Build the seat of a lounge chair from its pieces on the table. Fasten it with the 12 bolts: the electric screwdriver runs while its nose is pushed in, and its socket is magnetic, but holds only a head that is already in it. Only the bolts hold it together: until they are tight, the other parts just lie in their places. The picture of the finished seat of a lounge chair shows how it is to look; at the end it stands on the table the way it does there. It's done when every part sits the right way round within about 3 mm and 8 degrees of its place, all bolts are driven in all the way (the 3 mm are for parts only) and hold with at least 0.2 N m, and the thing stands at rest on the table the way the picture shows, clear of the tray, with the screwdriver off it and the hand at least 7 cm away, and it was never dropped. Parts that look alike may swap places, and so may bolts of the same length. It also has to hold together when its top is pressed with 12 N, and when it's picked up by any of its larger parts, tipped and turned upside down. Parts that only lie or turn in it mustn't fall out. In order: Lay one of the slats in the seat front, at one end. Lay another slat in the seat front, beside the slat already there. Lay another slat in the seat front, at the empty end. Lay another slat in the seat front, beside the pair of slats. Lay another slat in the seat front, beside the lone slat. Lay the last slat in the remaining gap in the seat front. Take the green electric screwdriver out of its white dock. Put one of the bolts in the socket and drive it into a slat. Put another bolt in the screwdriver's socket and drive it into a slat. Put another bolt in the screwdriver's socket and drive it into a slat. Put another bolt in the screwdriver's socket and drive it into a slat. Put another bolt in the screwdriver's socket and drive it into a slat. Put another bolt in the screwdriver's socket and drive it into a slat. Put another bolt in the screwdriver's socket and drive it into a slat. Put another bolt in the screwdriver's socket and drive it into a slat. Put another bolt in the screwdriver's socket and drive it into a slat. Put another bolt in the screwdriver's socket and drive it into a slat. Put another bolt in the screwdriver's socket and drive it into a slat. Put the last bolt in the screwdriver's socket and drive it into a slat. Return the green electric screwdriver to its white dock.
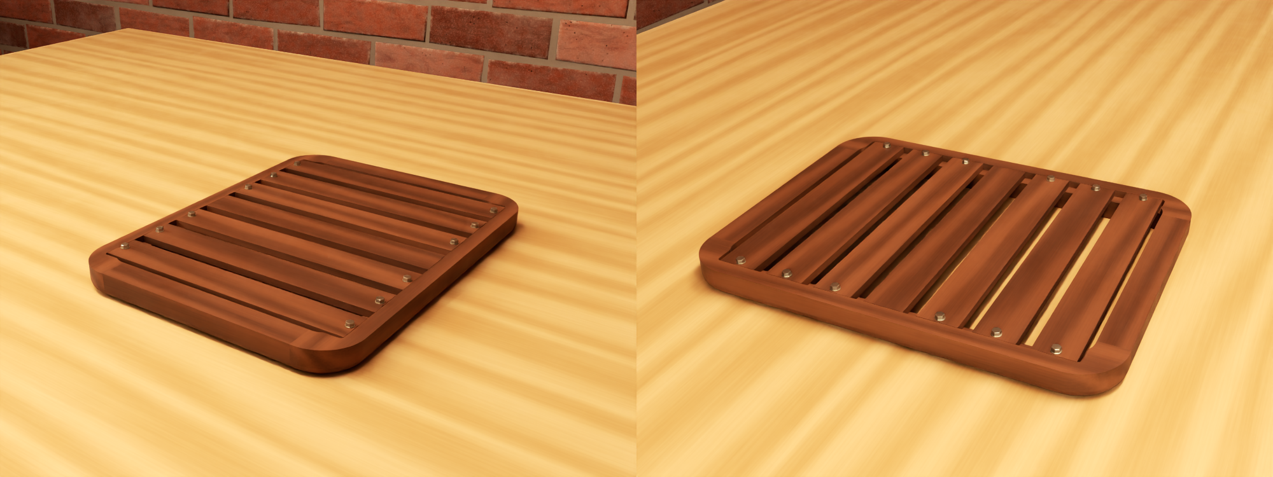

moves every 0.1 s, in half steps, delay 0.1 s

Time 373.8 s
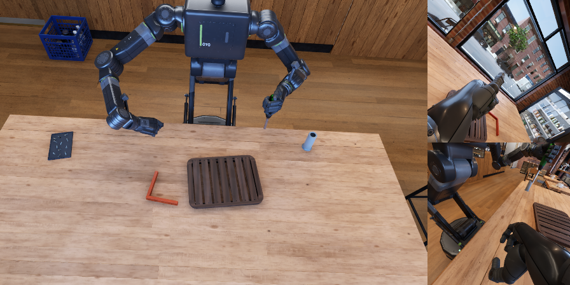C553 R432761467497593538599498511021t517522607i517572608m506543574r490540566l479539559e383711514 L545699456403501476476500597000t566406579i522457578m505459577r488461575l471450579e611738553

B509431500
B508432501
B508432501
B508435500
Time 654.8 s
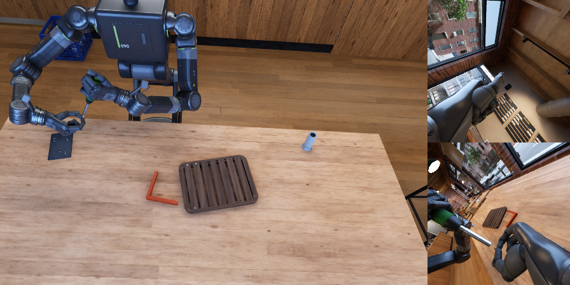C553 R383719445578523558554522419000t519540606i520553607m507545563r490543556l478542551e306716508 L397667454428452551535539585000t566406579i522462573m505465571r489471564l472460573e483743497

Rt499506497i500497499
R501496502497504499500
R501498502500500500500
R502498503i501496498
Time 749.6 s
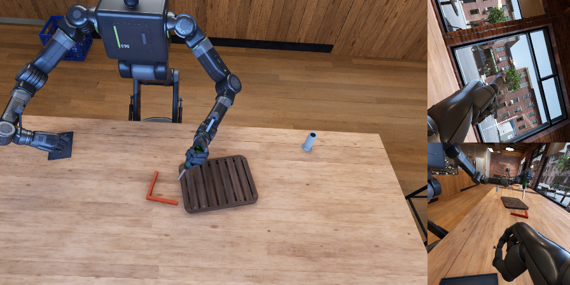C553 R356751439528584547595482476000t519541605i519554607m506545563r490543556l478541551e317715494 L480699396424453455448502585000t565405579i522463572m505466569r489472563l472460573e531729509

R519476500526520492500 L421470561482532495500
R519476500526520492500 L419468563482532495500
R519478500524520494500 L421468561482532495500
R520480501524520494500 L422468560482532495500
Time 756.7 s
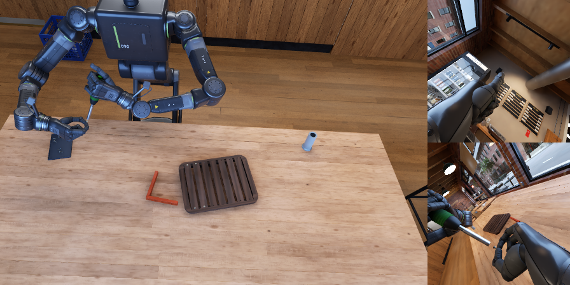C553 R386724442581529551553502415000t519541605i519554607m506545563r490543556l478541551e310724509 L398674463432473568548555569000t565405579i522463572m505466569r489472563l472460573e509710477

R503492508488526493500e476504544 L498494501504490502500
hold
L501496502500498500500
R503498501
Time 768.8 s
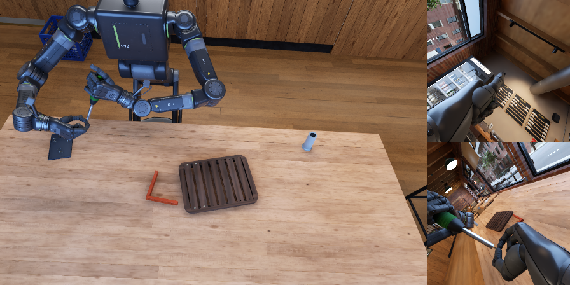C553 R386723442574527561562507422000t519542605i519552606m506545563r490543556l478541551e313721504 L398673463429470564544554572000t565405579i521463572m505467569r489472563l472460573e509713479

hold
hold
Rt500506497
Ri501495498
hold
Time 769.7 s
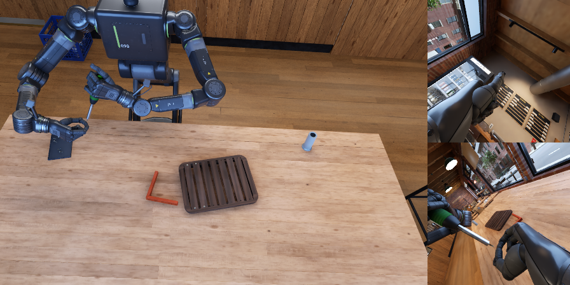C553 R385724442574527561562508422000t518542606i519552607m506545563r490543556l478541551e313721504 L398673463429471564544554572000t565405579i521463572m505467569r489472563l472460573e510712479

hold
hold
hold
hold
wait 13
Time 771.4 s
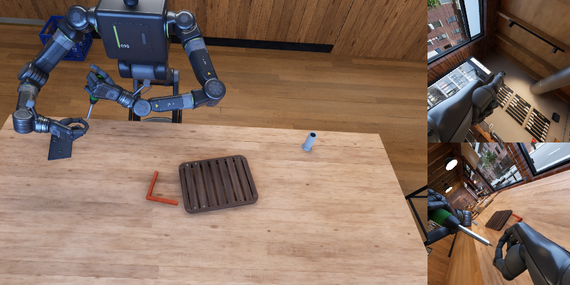C553 R385724442574527561562508422000t518542606i519552607m506545563r490543556l478541551e313721504 L398673463429471564544554572000t565405579i521463572m505467569r489472563l472460573e510712479

hold
hold
hold
hold
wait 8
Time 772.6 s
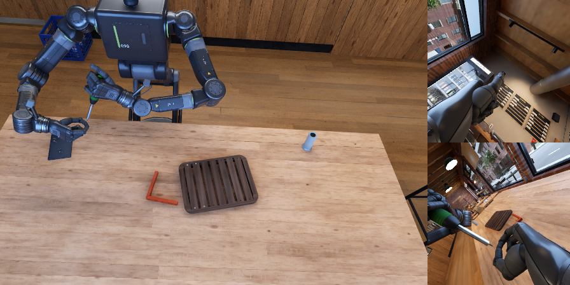C553 R385724442574527561562508422000t518542606i519552607m506545563r490543556l478541551e313721504 L398673463429471564544554572000t565405579i521463572m505467569r489472563l472460573e510712479

hold
hold
hold
hold
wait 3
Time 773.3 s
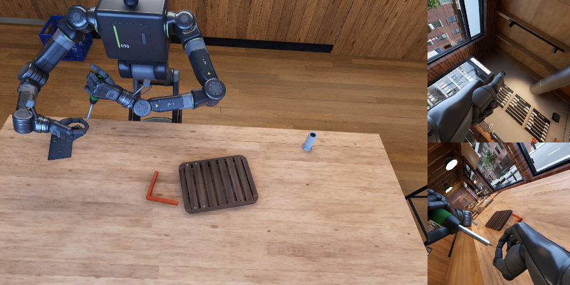C553 R385724442574527561562508422000t518542606i519552607m506545563r490543556l478541551e313721504 L398673463429471564544554572000t565405579i521463572m505467569r489472563l472460573e510712479

hold
hold
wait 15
R500498500
R491500497
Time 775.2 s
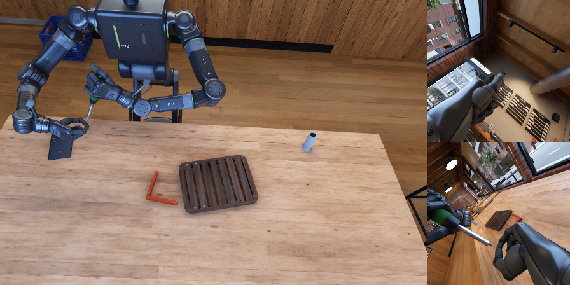C553 R385724442574527561562508422000t518542606i519552607m506545563r490543556l478541551e313721504 L398673463429471564544554572000t565405579i521463572m505467569r489472563l472460573e510712479

R477502491 L510500501500498500500
R457496485 L530510495502492499500
R446494487498500504500 L553522487504484495500
R449502502493504514500t500502498i500499499m500499504r500499502l500500501 L575528475507478493500
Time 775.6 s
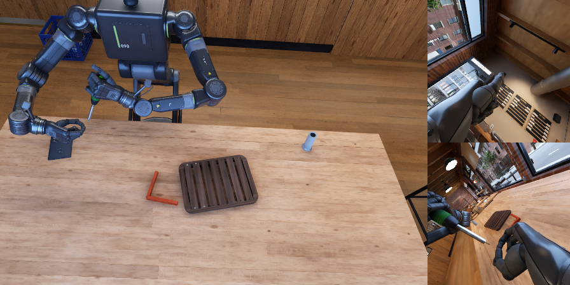C553 R381725440574527561562508422000t518542606i519552607m506545563r490543556l478541551e313721503 L399674462428470563542553574000t565405579i521463572m505467569r489472563l472460573e511713480

R453518519488506525500t500495500i499505500m500498507r500499503l501498505 L584530471510474493500
R444536532483510535500t500491500i499509500m500499507r500499506l500498504 L588532471512472492500
R435544536479512540500i499508501r500499505l500498506 L586532475512472492500
R433546539476514544500m500500502 L591530474509472492500
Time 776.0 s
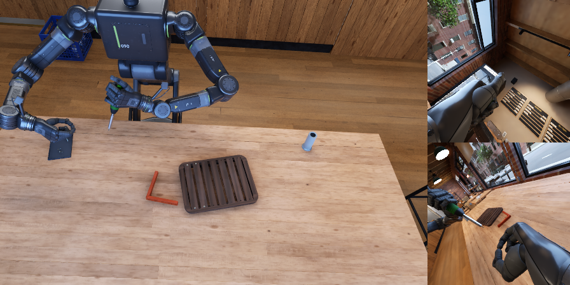C553 R368730443570546554556511418000t518536606i519558607m506543570r490541561l478539555e303715512 L416681455416470545530544585000t565405579i521463572m505467569r489472563l472460573e529715494

R435544540476514544500m500500502r500500502l501500503 L595530474509472492500
R434546541476514544500m500500502r500500502 L600532470510470493500
R432548542477512546500m500500502e449438576 L600532470512470492500
R429548542477512546500m500500502r500500502 L595530469512472492500
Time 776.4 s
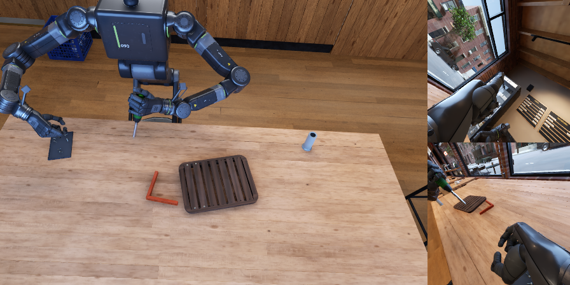C553 R355741451557573538544513411004t518533606i518561608m506543572r490541564l479539559e292706527 L434688448407472525514536592000t565405579i521463572m505467569r489472563l472460573e541714508

R431550540476512544500m500500502 L590526470512472492500
R433554539476514544500r500499501 L586528467512472492500
R435558540478512543500 L586528467511472491500
R441564538480512539500 L589532468511470491500
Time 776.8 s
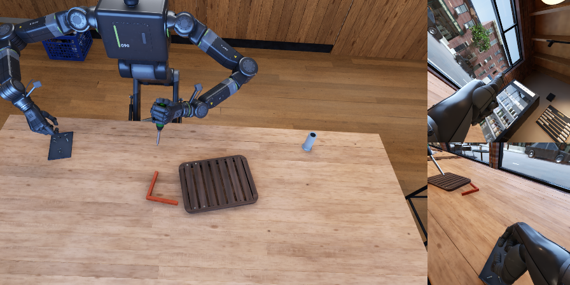C553 R341752458534592521532510406004t518533606i518561608m506543574r490541566l479539559e286691540 L451694440403477504497528596000t565405579i521463572m505467569r489472563l472460573e548709518

R455564530485510531500 L591536471512470492500
R475552516490504518500 L590536472512470492500
R492538505 L590534472512472492500
R498524501 L590536472511472491500
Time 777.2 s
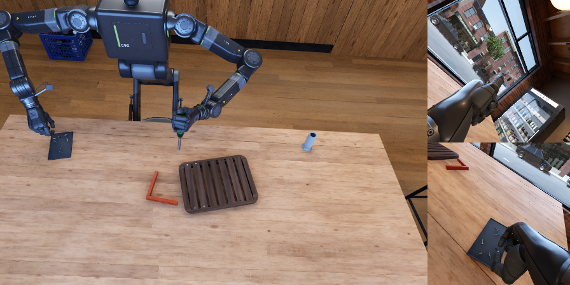C553 R333764463518598511526507404004t518533606i518561608m506543574r490540566l479539559e285688543 L469701433403482483479521595000t565405579i521463572m505467569r489472563l472460573e553706527

R498514501 L588544474512472492500
R496506501 L581552478510474493500
R498504501 L567556482508478495500
L538548489504486495500
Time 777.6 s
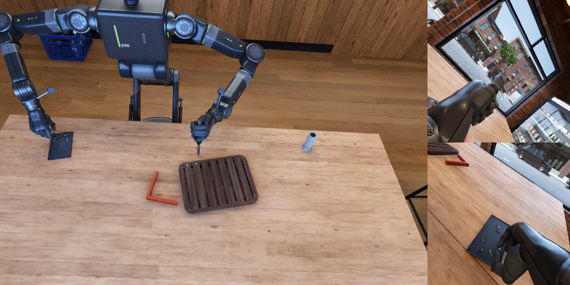C553 R333767463517598511526507404004t518533606i518561608m506543574r490540566l479539559e285689543 L484710428407488466465516592000t565405579i521463572m505467569r489472563l472460573e554704531

L513536494
L501522497
L497512499502500499500
L498504501
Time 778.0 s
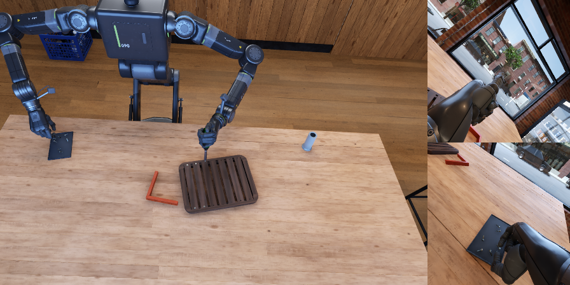C553 R333767463517598512526507404004t518533606i518561608m506543574r490540566l479539559e285689543 L489718426409490460459515590000t565405579i521463572m505467569r489472563l472460573e553707532

L498502501
L500500500
hold
hold
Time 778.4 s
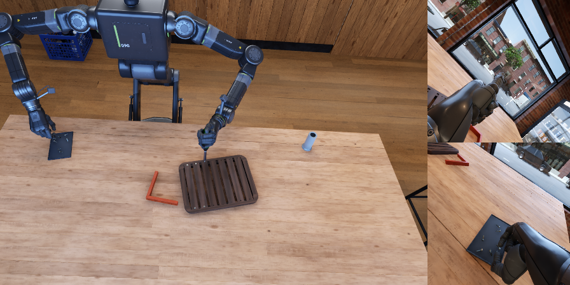C553 R333767463517598512526507404004t518533606i518561608m506543574r490540566l479539559e285689543 L489719426409491460459515590000t565405579i521463572m505467569r489472563l472460573e553707532

hold
hold
hold
hold
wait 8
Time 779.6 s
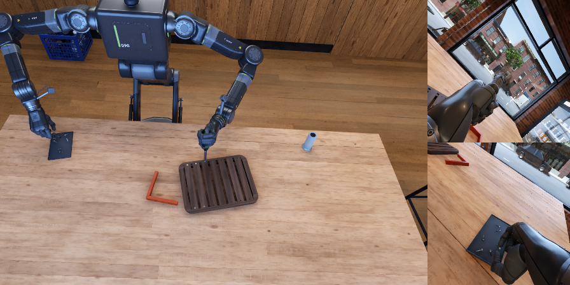C553 R333767463517598512526507404004t518533606i518561608m506543574r490540566l479539559e285689543 L489719426409491460459515590000t565405579i521463572m505467569r489472563l472460573e553707532

hold
hold
hold
hold
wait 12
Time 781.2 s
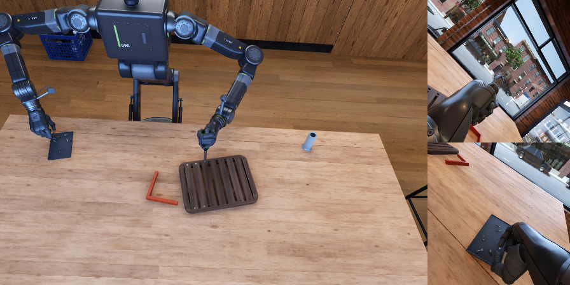C553 R333767463517598512526507404004t518533606i518561608m506543574r490540566l479539559e285689543 L489719426409491460459515590000t565405579i521463572m505467569r489472563l472460573e553707532

hold
hold
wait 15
L499500498
L496504498
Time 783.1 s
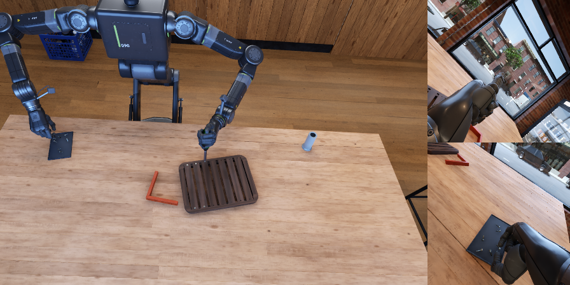C553 R333767463517598512526507404004t518533606i518561608m506543574r490540566l479539559e285689543 L489719426409491460459515590000t565405579i521463572m505467569r489472563l472460573e553707532

L495506496
L495504496
L498502497m500497493
hold
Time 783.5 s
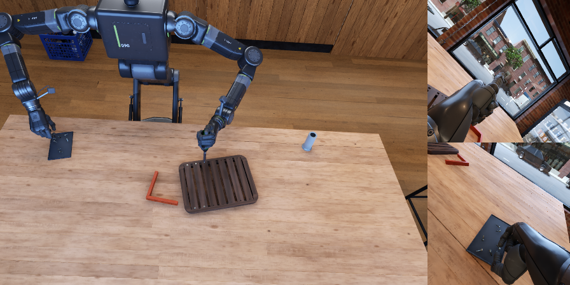C553 R333767463517598512526507404004t518533606i518561608m506543574r490540566l479539559e285689543 L488720425409491460459515590000t565405579i521463572m505467569r489472563l472460573e553708531

L500500500
L500500500
L500502500
hold
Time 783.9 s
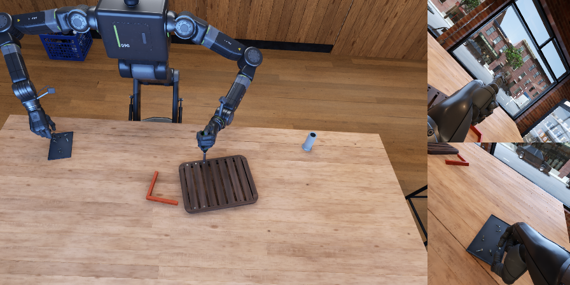C553 R333767463517598512526507404004t518533606i518561608m506543574r490540566l479539559e285689543 L488721425409491460459515590000t565405579i521463572m505467568r489472563l472460573e552709531

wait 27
L500498500
L501494502
hold
L501494502
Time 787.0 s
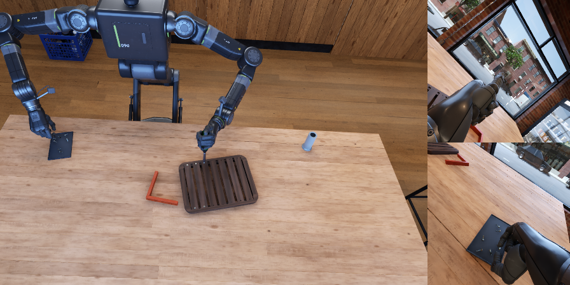C553 R333767463517598512526507404004t518533606i518561608m506543574r490540566l479539559e285689543 L488721425409491460459515590000t565405579i521463572m505467568r489472563l472460573e552708531

hold
L500498500
L501500502
hold
L498498501
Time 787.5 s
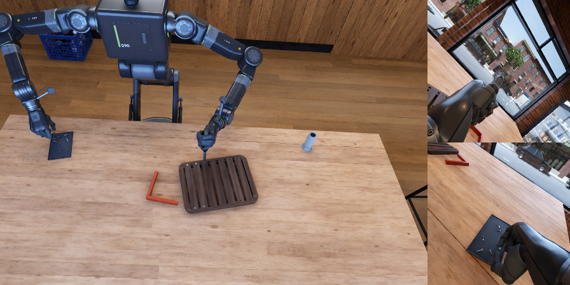C553 R333767463517598512526507404004t518533606i518561608m506543574r490540566l479539559e285689543 L488721426409491460459515590000t565405579i521463571m505467568r489472563l472460573e553708532

L497498499
L498498497
L501498497
hold
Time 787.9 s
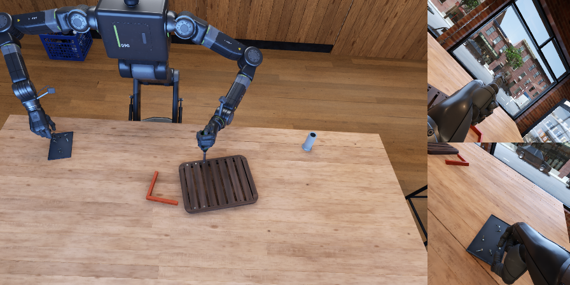C553 R333767463517598512526507404004t518533606i518561608m506543574r490540566l479539559e285689543 L488721425409491460459515590000t565405579i521463572m505467568r489472563l472460573e552709531

L500500500
hold
hold
hold
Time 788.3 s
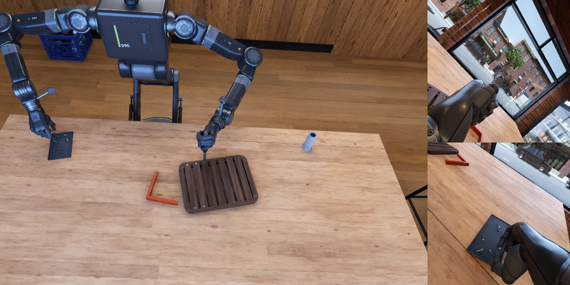C553 R333767463517598512526507404004t518533606i518561608m506543574r490540566l479539559e285689543 L488721425409491460459515590000t565405579i521463572m505467568r489472563l472460573e552709531

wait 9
L500504500
L500512500
L500518500
L500520500
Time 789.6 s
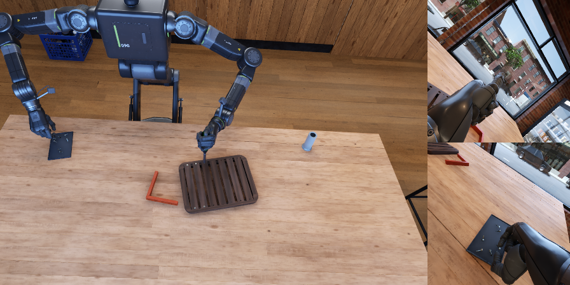C553 R333767463517598512526507404004t518533606i518561608m506543574r490540566l479539559e285689543 L488723425409491460459515590000t565405579i521463572m505467568r489472562l472460573e552710531

L500524500
L499524498
hold
L502518499
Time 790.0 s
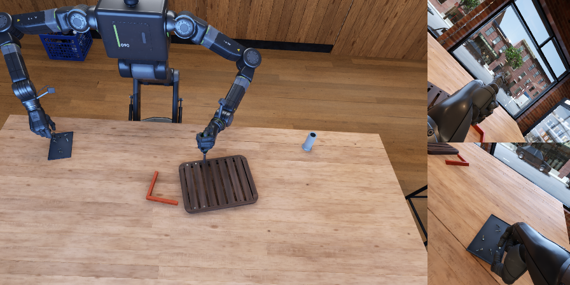C553 R332767463518598511526506404004t518533606i518561608m506543574r490540566l479539559e285689543 L488724426409492460459516590000t565405579i521463572m505467568r489472563l472460573e552710531

hold
hold
hold
hold
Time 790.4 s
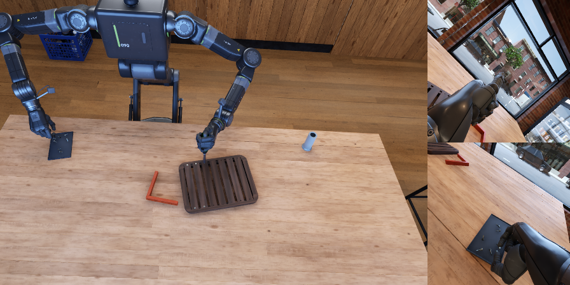C553 R332767463518598511526507404004t518533606i518561608m506543574r490540566l479539559e285689543 L488724425409492460459516590000t565405579i521463571m505467568r489472563l472460573e552710531

L502518499
hold
hold
hold
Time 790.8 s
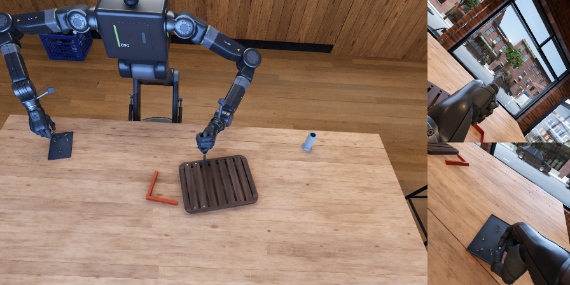C553 R332767463518598511526507404004t518533606i518561608m506543574r490540566l479539559e285689543 L488724426409492460459516590000t565405579i521463572m505467568r489472563l472460573e552710531

L503518498
hold
hold
hold
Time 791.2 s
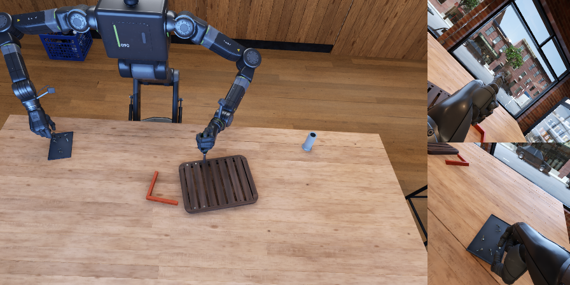C553 R332767463518598511526507404004t518533606i518561608m506543574r490540566l479539559e285689543 L488725425409492460459516590000t565405579i521463571m505467568r489472563l472460573e552710531

L503518501
hold
hold
L503518498
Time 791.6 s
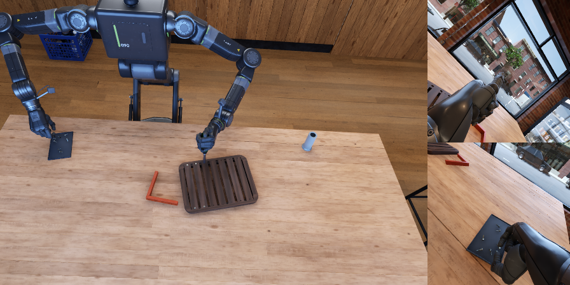C553 R332767463518598511526507404004t518533606i518561608m506543574r490540566l479539559e285689543 L488725426409492460459516590000t565405579i521463571m505467568r489472563l472460573e552710531

hold
hold
hold
L503518498
